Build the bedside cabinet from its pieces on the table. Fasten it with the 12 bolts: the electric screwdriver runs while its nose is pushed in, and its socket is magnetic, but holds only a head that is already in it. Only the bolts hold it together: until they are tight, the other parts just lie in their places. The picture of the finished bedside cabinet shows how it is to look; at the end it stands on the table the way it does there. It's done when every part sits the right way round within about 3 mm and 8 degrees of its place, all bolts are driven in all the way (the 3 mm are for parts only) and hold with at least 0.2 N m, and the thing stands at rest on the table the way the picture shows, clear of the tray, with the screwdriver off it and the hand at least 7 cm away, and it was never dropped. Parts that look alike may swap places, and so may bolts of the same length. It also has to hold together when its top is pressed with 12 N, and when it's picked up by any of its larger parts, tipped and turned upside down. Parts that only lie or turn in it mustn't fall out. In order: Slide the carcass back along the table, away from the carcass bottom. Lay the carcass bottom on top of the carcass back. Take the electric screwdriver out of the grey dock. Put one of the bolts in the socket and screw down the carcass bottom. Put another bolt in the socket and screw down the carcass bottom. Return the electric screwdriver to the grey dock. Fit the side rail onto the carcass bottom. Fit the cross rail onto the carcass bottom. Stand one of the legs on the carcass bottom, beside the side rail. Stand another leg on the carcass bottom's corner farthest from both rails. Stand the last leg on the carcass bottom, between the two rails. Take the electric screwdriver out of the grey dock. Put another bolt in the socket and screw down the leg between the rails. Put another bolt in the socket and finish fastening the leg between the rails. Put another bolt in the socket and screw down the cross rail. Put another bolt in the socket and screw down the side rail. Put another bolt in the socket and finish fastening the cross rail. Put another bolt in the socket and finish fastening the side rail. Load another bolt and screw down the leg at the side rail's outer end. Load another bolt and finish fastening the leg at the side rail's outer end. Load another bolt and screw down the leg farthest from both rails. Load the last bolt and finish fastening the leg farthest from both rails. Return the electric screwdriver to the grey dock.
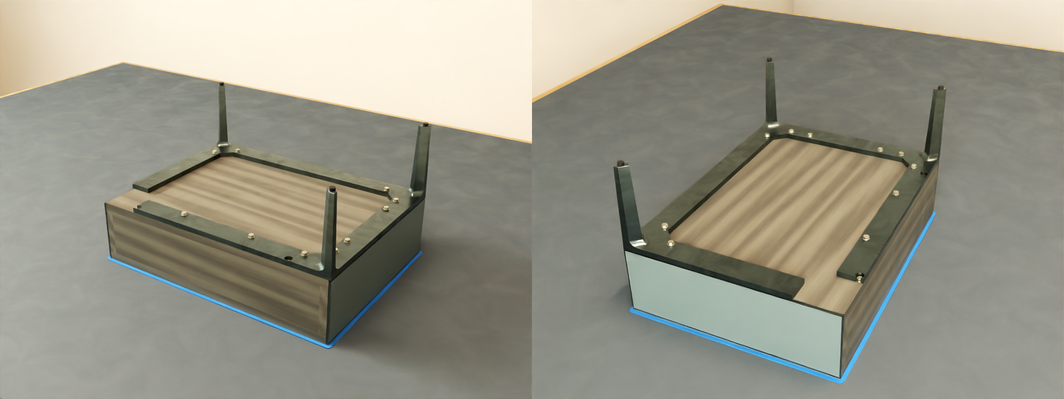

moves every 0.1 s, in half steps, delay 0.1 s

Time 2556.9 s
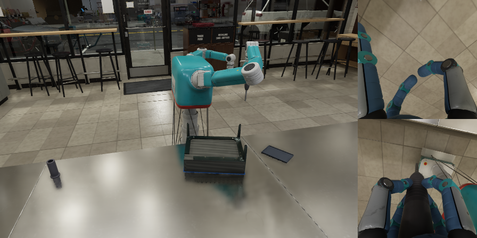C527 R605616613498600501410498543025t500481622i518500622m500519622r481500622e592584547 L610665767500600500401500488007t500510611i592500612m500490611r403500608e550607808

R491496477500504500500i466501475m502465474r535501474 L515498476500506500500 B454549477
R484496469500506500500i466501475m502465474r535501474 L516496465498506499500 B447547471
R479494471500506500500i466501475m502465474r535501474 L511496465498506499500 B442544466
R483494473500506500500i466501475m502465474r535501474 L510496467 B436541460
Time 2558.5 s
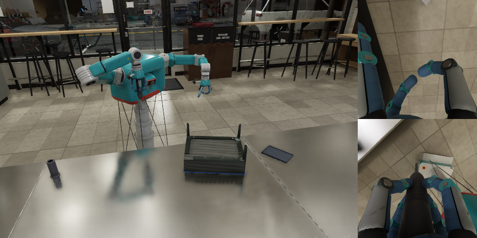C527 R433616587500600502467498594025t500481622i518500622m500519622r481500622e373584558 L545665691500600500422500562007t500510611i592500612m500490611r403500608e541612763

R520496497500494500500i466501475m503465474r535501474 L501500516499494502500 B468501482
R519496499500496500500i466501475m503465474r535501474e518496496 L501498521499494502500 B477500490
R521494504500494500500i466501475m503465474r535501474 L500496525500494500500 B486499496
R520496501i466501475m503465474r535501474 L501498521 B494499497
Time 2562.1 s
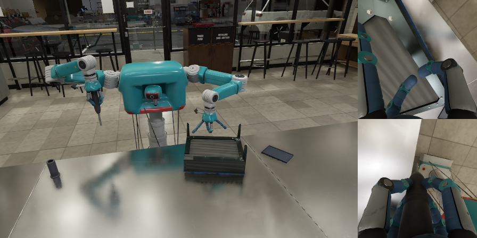C527 R385616538501600502538498592024t500481622i518500622m500519622r481500622e323585570 L538666540500600500483500599007t500510611i592500612m500490611r403500608e588612593

Rm503466475
Rm503466475
Rm503466475
Rm503466475
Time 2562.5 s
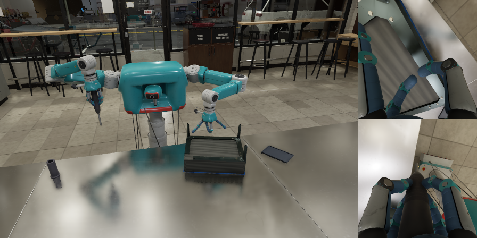C527 R385616538501600502538498592024t500481622i518500622m500519622r481500622e323585569 L538666540500600500483500599007t500510611i592500612m500490611r403500608e588612593

R501494503m503466475
Rm503466475
Rm503466475
Rm503466475
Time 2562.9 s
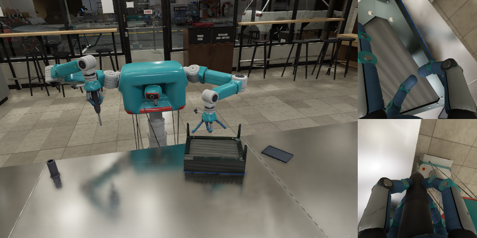C527 R385616538501600502538498592024t500481622i518500622m500519622r481500622e323585569 L538666540500600500483500599007t500510611i592500612m500490611r403500608e588612593

Rm503466475
Rm503466475
Rm503466475
Rm503466475
Rm503466475
Rm503466475
Rm503466475
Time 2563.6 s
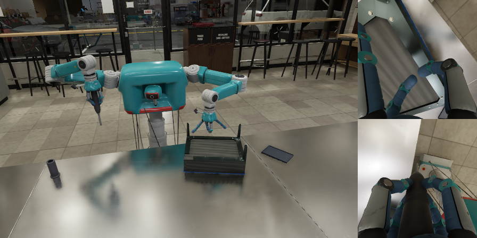C527 R385616538501600502538498592024t500481622i518500622m500519622r481500622e323585569 L538666540500600500483500599007t500510611i592500612m500490611r403500608e588612593

Rm503466475
Rm503466475
Rm503466475
Rm503466475
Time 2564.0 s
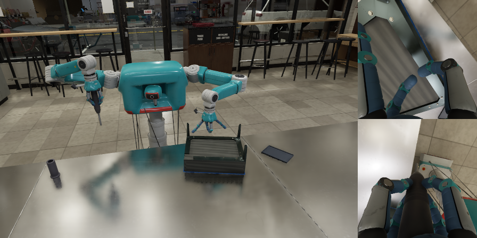C527 R385616538501600502538498592024t500481622i518500622m500519622r481500622e323585569 L538666540500600500483500599007t500510611i592500612m500490611r403500608e588612593

Rm503466475
Rm503466475
Rm503466475
Rm503466475
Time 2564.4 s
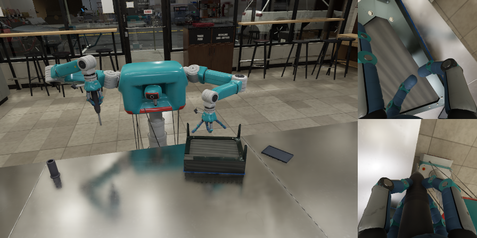C527 R385616538501600502538498592024t500481622i518500622m500519622r481500622e323585569 L538666540500600500483500599007t500510611i592500612m500490611r403500608e588612593

Rm503466475
Rm503466475
Rm503466475
Rm503466475
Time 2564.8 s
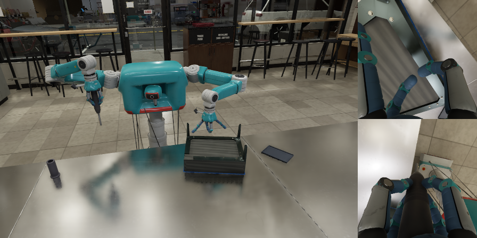C527 R385616538501600502538498592024t500481622i518500622m500519622r481500622e323585569 L538666540500600500483500599007t500510611i592500612m500490611r403500608e588612593

Rm503466475
Rm503466475
Rm503466475
Rm503466475
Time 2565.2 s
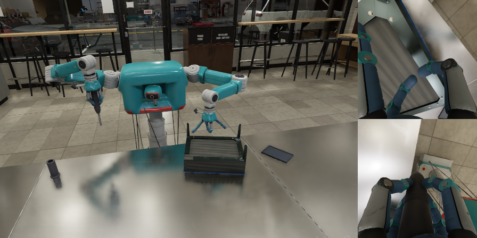C527 R385616538501600502538498592024t500481622i518500622m500519622r481500622e323585569 L538666540500600500483500599007t500510611i592500612m500490611r403500608e588612593

Rm503466475
Rm503466475
Rm503466475
Rm503466475
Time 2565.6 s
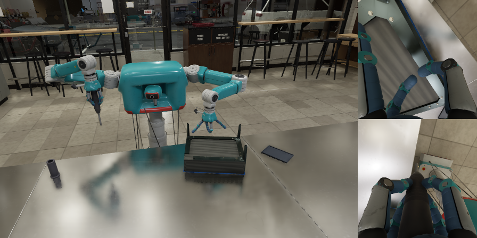C527 R385616538501600502538498592024t500481622i518500622m500519622r481500622e323585569 L538666540500600500483500599007t500510611i592500612m500490611r403500608e588612593

Rm503466475
Rm503466475
Rm503466475
Rm503466475
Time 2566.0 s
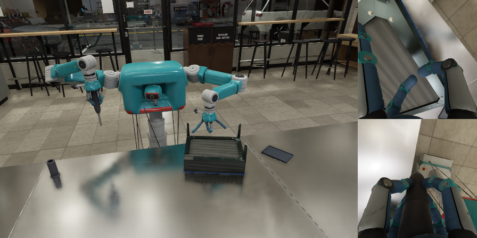C527 R385616538501600502538498592024t500481622i518500622m500519622r481500622e323585569 L538666541500600500483500599007t500510611i592500612m500490611r403500608e588612593

Rm503466475
Rm503466475
Rm503466475
Rm503466475
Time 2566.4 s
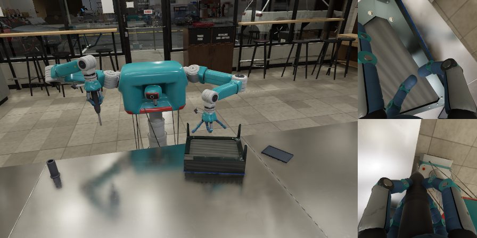C527 R385616538501600502538498592024t500481622i518500622m500519622r481500622e323585569 L538666541500600500483500599007t500510611i592500612m500490611r403500608e588612593

Rm503466475
Rm503466475
Rm503466475
Rm503466475
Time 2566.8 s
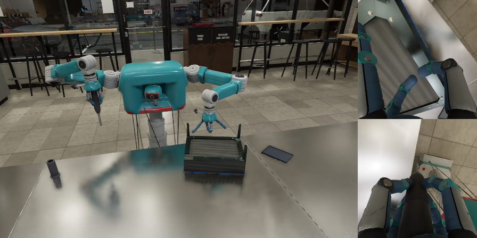C527 R385616538501600502538498592024t500481622i518500622m500519622r481500622e323585569 L538666541500600500483500599007t500510611i592500612m500490611r403500608e588612593

Rm503466475
Rm503466475
Rm503466475
Rm503466475
